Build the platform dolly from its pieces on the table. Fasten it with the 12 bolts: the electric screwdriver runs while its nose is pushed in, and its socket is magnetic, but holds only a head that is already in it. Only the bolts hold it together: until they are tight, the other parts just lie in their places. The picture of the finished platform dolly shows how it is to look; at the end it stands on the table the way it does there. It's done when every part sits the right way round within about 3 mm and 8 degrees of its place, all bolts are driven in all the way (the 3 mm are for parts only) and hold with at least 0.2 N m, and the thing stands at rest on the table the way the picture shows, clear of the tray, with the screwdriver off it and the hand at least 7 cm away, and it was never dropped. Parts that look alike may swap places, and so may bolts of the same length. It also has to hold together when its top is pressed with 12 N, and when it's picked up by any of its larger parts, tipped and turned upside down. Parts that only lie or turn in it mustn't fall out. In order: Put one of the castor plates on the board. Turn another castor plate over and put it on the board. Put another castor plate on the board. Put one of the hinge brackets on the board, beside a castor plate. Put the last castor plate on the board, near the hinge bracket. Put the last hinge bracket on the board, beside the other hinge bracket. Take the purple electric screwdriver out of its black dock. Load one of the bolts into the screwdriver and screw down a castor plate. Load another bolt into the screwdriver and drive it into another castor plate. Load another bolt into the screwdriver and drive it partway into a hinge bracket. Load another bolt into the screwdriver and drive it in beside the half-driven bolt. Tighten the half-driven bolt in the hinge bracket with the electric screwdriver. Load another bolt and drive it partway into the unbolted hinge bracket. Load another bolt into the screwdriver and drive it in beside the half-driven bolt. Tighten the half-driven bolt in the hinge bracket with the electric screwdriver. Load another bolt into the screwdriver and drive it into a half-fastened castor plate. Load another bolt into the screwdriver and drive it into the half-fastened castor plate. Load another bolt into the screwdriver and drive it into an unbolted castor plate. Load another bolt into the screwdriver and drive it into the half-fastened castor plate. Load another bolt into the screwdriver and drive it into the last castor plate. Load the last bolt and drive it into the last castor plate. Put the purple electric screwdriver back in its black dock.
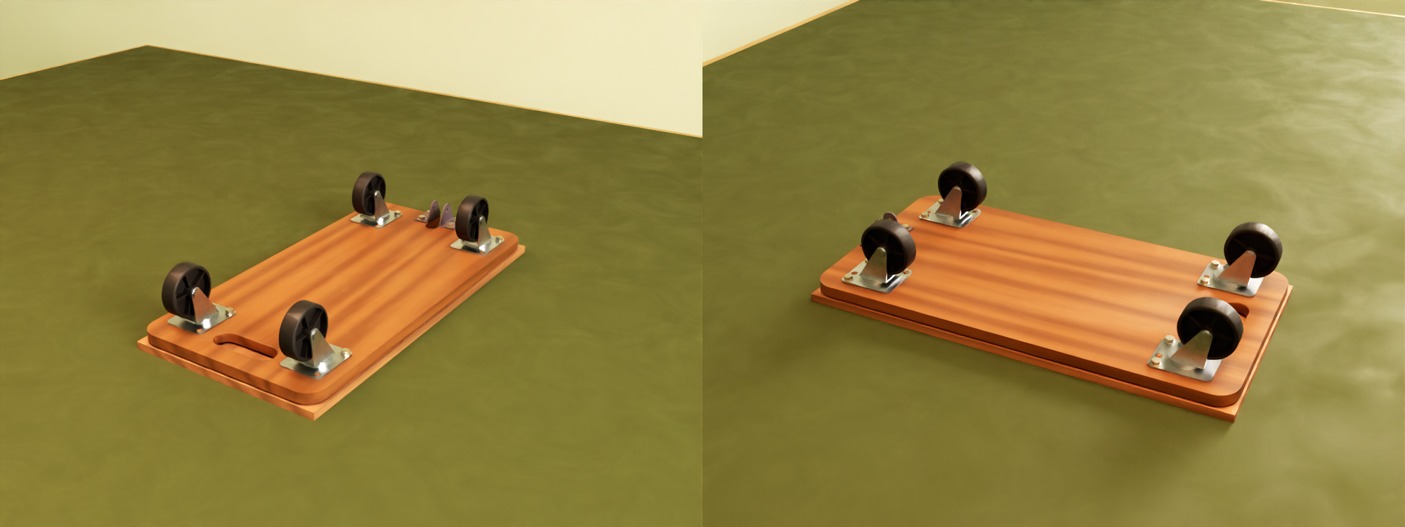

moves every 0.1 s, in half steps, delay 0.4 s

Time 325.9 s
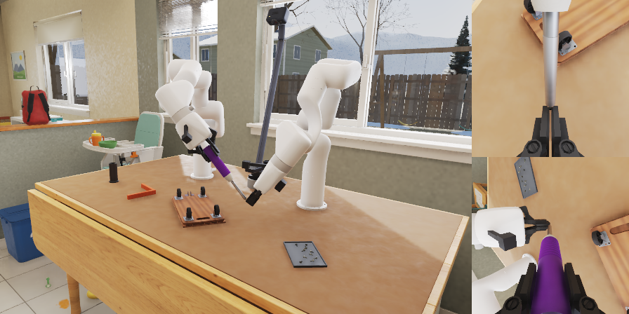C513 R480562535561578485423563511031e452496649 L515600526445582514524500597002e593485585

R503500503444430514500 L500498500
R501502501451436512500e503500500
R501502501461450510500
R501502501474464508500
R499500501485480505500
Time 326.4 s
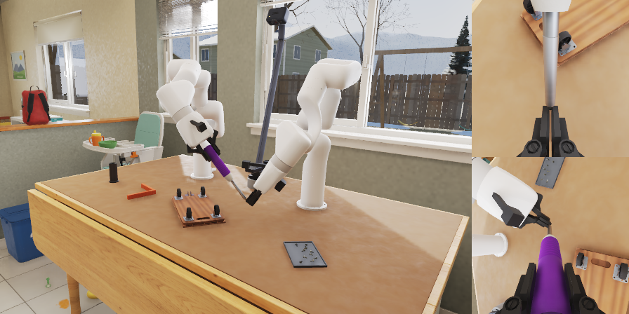C513 R480562535560578484430543443031e451495650 L515600526445582514524500597002e593485585

hold
R500500500500498500500
hold
hold
hold
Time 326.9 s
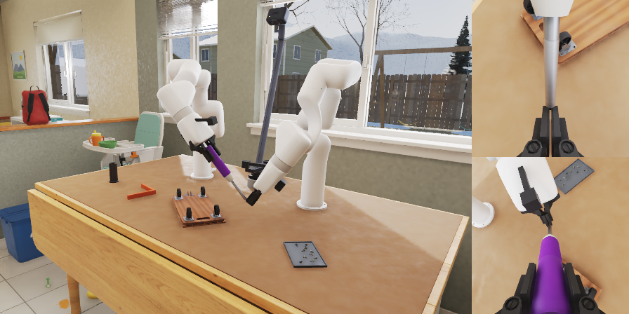C513 R481562536561578483448523418031e451495651 L515600527445582514524500597002e593485585

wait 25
L500500500499500501514
L500500500499500501506
hold
hold
L504504498
L515518495
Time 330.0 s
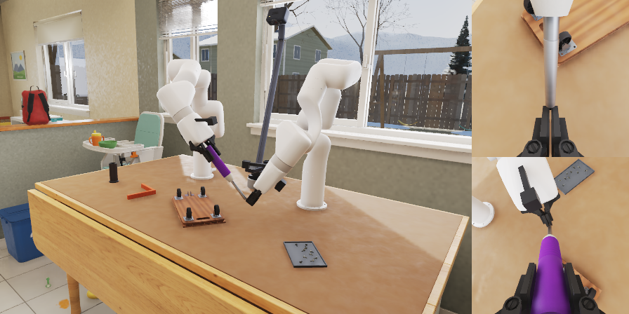C513 R481562536561578484448523417031e451495650 L515600527444582513524501597004e593485585

R496494502500502500500 L528524490501498499500
R491488510500506503500 L533512481501490499500
R483480519502512507500 L530486470500480497500
R472472528505520510500 L514446467498470496503
R464468537506526511500 L498414463500466494500
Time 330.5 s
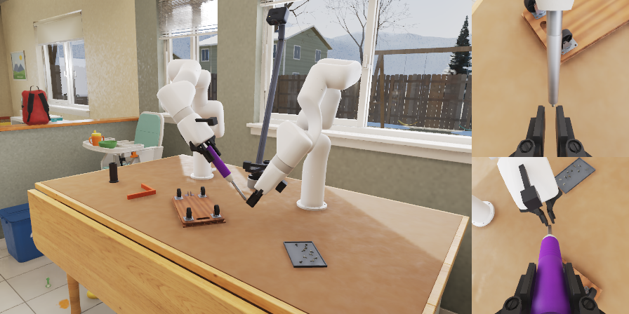C513 R481563536560578484448523418031e451495650 L517602526444582514524500597012e592485584

R460466547506532514500 L495402463501462493500
R459470554511534515500 L497400465501462493500
R459478557512534516500 L495396463500462494494
R456484557512536516500 L495398463501462493500
R453490560513536515500 L498400460502458491500
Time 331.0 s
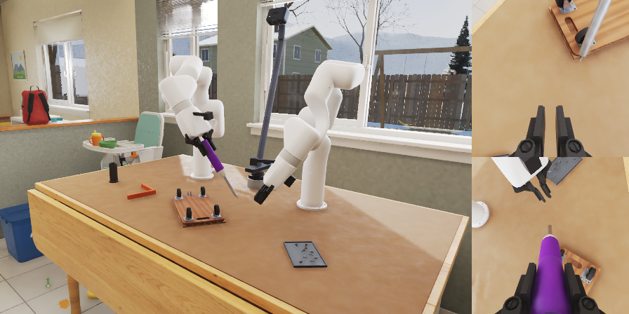C513 R473556543550584477433521429031e453488664 L521590517445584500500500600014e600487597

R451494560515534513500 L502404459504456493505
R448498561515536513500 L503400455504450493500
R449496559515536513500 L505404453504444493500
R452500559518534513500 L503418452507440493500
R453502560519534512500 L502432450508436491500
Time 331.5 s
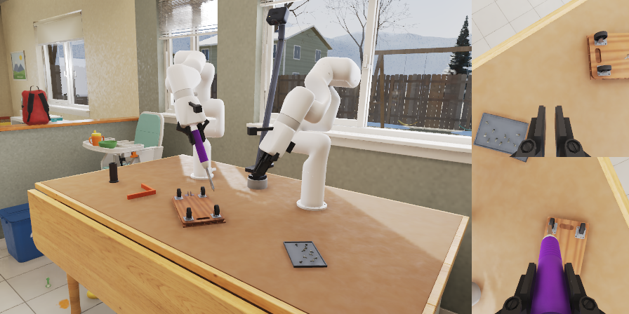C513 R462552559528593474411515458031e454484682 L521563507455587482463500593009e598490609

R453500560519534509500 L503454455508436491500
R452500562519534509500 L508472459508434494500
R455502562520532508500 L515490462510434495500
R460506559520530508500 L515498468510436495500
R464514548517526505500 L516502471510436498500
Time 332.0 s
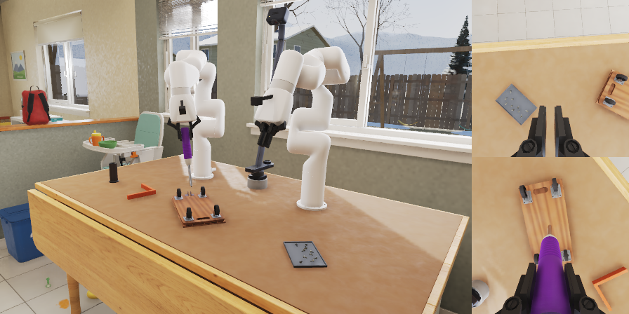C513 R448552575509598483401508492031e455484693 L522540494476591467419500559009e586487607

R471524535513520504500 L517500472508434500500
R480534525509512502500 L519502476510434501500
R491538516504506501500 L517500478511434502500
R496540507503502500500 L519500479511434502500
R497538500 L520504481510434504500
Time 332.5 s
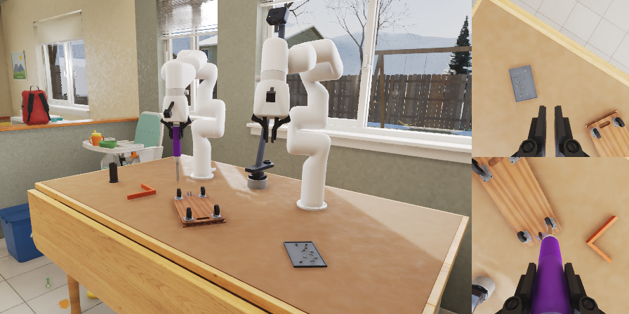C513 R437555590501600498402501520031e456484696 L526538485499595468400499501009e578485596

R500532500 L521514486509436505500
R501520499 L525530490509436505500
L528550496507436507500
R500500500 L531570498506436508500
L531588498505438510500
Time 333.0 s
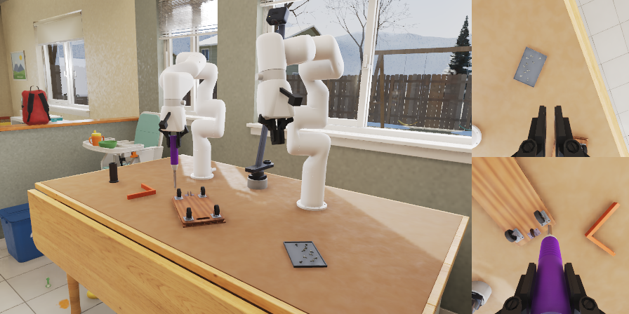C513 R435566593500600502403499524031e456484695 L531538479512598481418499442009e576484582

L528602501503442508500
L528600501502450507500
L526602504502454507500
L524602506500458508500
L523602507499460507500
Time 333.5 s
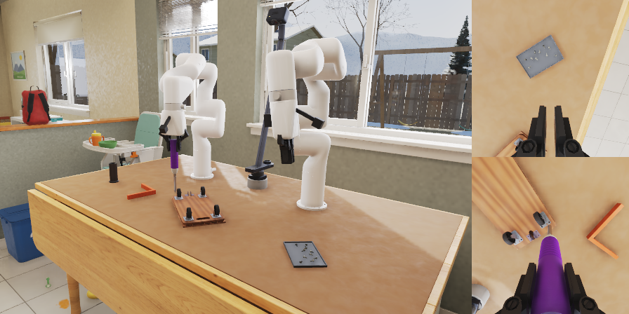C513 R435568593500600502403499524031e456484695 L539557478511599495465500406009e577485577

L523602510497460506500
L520604513497462506500
L520604510496462507500
L518598510496466507500
L512584508496474504500e512510460
